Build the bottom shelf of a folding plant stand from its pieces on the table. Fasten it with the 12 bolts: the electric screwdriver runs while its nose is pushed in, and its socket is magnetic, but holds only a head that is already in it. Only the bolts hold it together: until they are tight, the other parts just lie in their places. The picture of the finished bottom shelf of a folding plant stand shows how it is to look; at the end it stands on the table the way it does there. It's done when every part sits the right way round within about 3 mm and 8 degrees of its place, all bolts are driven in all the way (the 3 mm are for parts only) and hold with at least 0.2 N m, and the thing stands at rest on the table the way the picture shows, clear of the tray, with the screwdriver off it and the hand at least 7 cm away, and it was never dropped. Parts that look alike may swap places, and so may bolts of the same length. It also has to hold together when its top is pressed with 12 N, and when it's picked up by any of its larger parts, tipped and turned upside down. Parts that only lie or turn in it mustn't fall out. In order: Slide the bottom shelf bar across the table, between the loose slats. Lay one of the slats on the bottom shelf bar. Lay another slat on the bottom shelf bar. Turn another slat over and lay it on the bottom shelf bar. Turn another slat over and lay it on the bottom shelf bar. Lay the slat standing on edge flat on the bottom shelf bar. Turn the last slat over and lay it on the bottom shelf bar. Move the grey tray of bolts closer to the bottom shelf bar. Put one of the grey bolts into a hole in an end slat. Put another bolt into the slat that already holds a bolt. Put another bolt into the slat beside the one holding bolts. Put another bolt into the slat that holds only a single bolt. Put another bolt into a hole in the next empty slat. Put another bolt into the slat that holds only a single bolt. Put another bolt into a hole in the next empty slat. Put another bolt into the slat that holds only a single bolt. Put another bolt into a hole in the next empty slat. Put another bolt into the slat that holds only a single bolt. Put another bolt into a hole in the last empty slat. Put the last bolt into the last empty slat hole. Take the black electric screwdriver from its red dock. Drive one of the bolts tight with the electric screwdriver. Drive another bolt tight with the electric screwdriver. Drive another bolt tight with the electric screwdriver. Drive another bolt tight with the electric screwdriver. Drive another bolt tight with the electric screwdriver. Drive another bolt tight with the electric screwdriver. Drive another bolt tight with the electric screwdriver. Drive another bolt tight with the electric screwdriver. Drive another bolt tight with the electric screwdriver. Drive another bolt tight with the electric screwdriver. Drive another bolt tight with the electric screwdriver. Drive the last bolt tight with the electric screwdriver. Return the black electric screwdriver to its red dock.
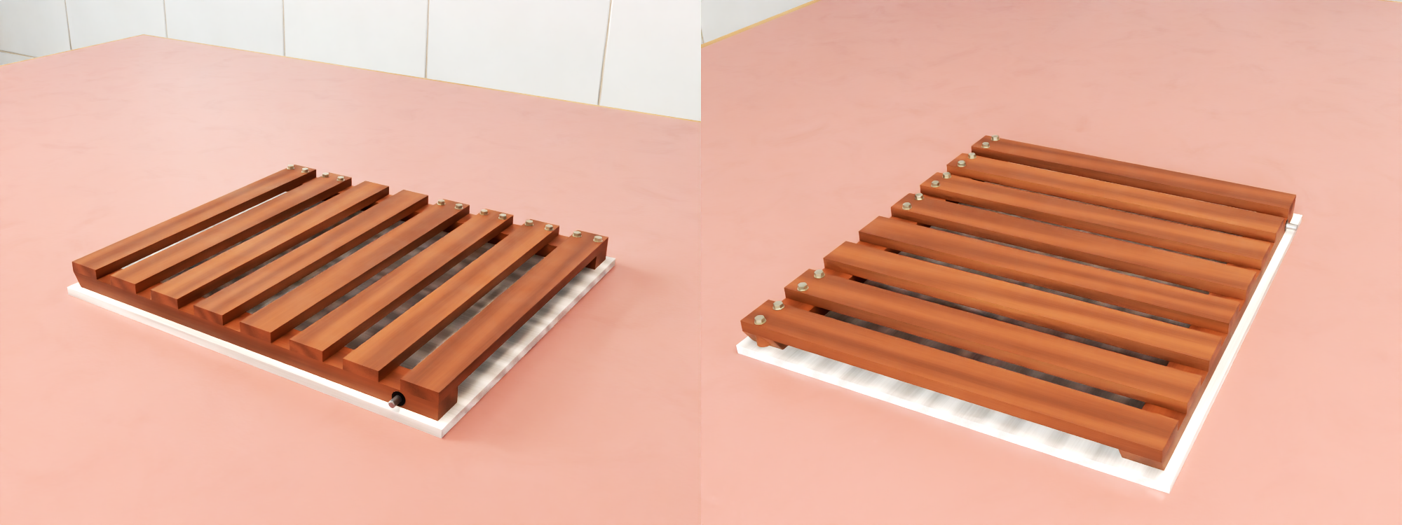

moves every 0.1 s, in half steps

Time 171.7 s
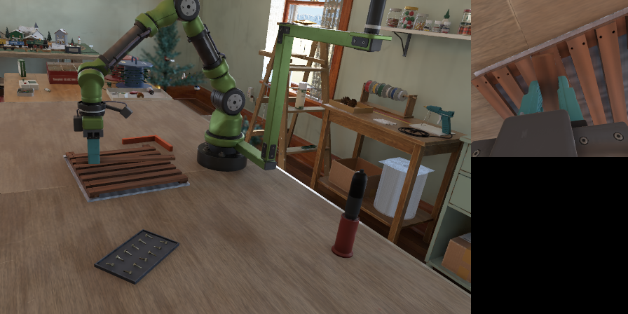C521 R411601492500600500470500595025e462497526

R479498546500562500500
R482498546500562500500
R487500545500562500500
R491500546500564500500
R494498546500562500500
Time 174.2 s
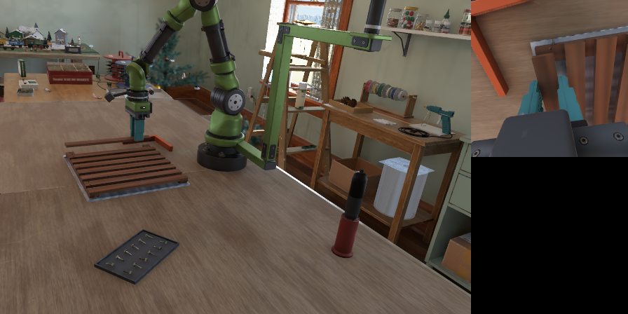C521 R426605553500600499555499416025e476488538

R503530506501506499500
R501516501
hold
R500500500499500501500
hold
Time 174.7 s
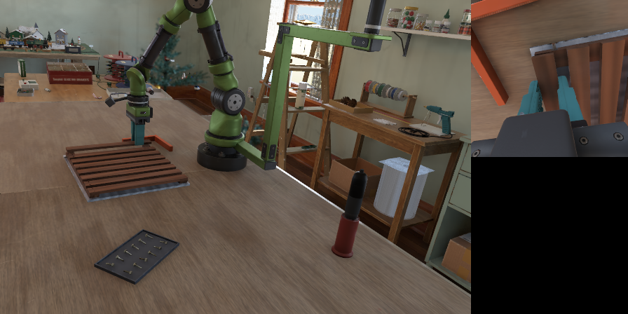C521 R427608553500600499554499416025e472489537

hold
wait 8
R500502497
R500506497
R501508499
R500506500
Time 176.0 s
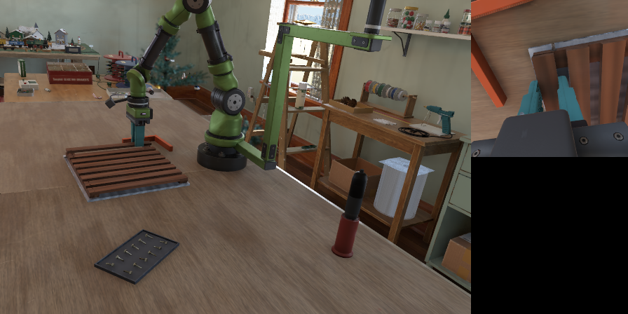C521 R427609553500600499554499416025e471490536

R500506500
hold
R500504500
R499504499
R500504500
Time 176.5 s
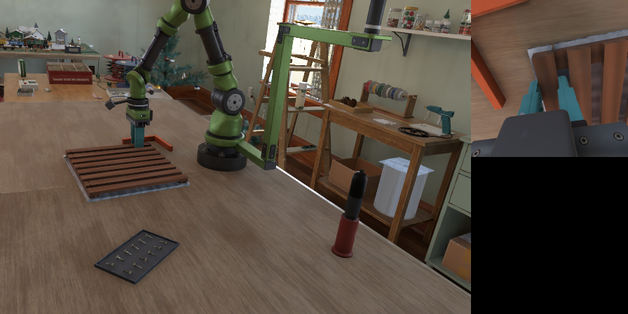C521 R427611553500600499554499416025e470490536

hold
R500502500
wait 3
Re498502491
hold
hold
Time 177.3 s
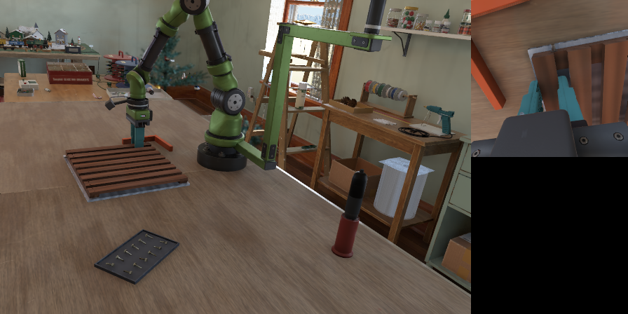C521 R427611553500600499554499416025e470491535

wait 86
R500502500500500500514
R500502500500500500505
hold
hold
hold
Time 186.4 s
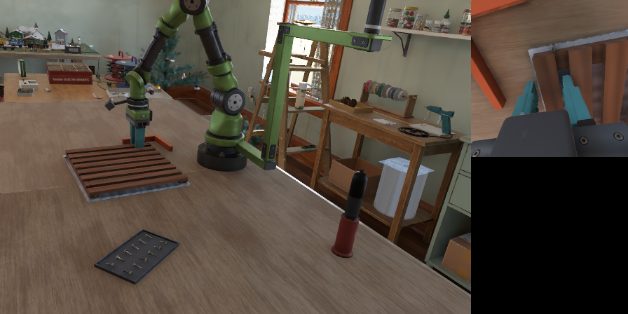C521 R427611553500600500554500416036e469491535

hold
R501488499
R500466497
R492452483499494501500
R481448455499480501500
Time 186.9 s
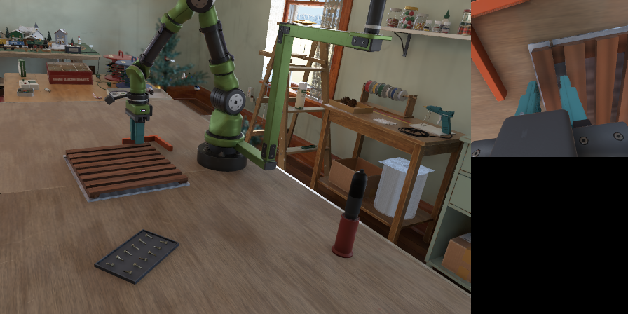C521 R426605551500600499555500417030e475488536

R471456429499470501540
R463470415497462503540
R462480408496458504540
R464482403496456504540
R468482402496456504540
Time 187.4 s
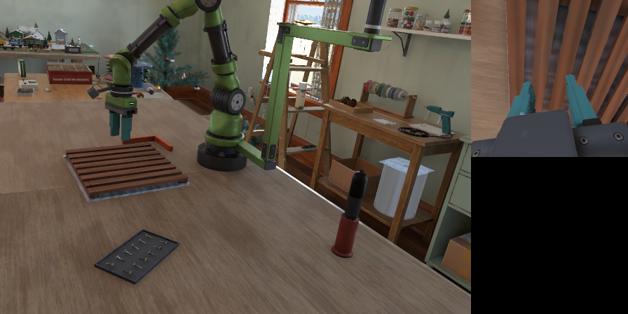C521 R417596528498600496581500441051e478488533

R477482400494454503529
R488482400494454503500
R502480398494454503500
R515480400494454503500
R527482402496454501500
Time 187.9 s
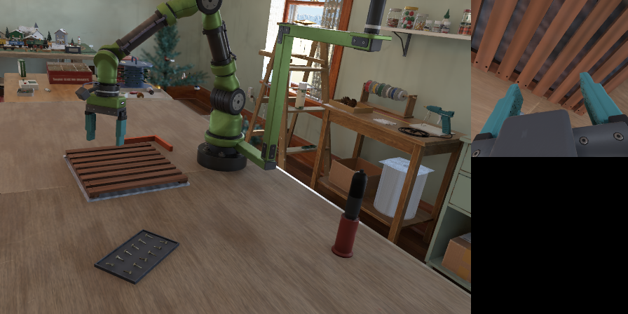C521 R416591501498600491598500481080e478490527

R537484404494456500500
R543484404494458500500
R544484406494458500500
R543484407494458500500
R543484407494458500500
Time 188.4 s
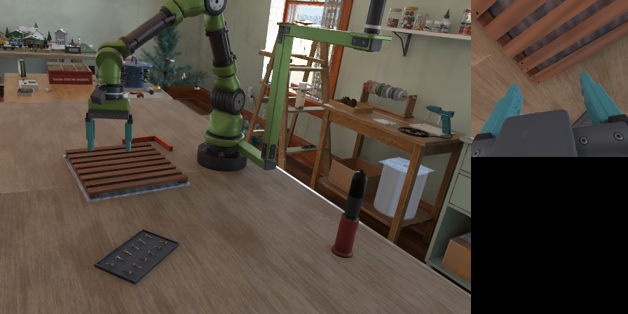C521 R428587475503599487598500522080e480490523

R543486407494456497500
R543488407494456497500
R540488407496458498500
R540488407496458498500
R540488407494458497500
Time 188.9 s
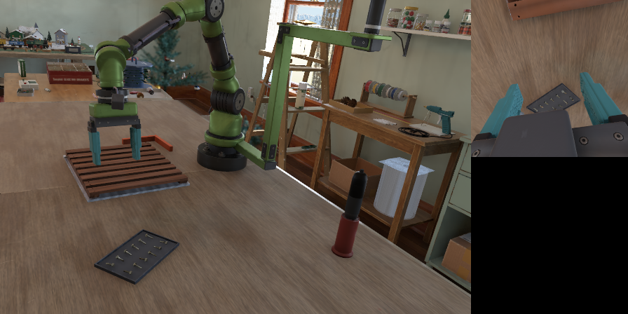C521 R440583450511598486581499559080e478495513

R540488407494458497500
R539490406494458497500
R537492407496458496500
R540490407496458496500
R538490411496460496500
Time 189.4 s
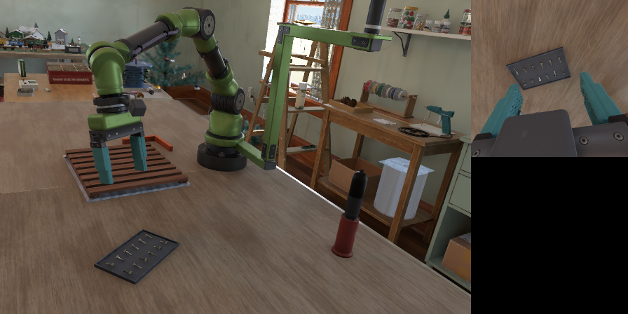C521 R451580425520597489551499586080e475507498

R531492418497464497500
R525494432497470497500
R518494448497478497500
R512496465497486500500
R506498483
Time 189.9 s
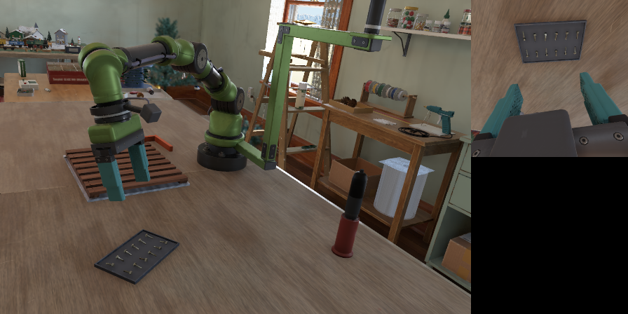C521 R458578409525597493528500596080e473525484

hold
hold
hold
hold
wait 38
R500504500500494500484
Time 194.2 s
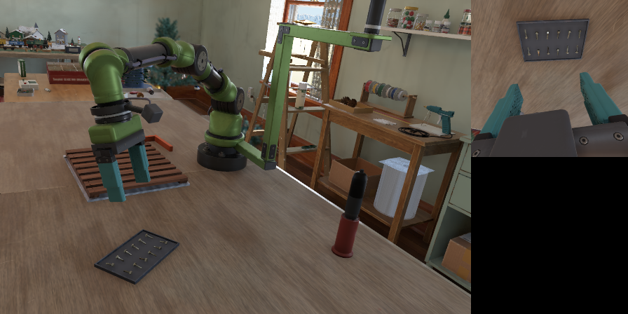C521 R458578408524597493527500596080e473526484

R501516499501476504500
R503528500502456509500
R506542500502436511500
R506552500499422514500
R507556502496416514500
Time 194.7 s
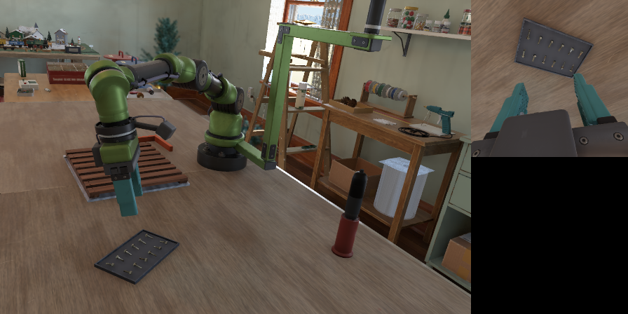C521 R459587408517598503481500598064e475534480

R507558502495414515500
R504556502492414515500
R506556500491416511500
R504558499490426509500
R504558499491442508500
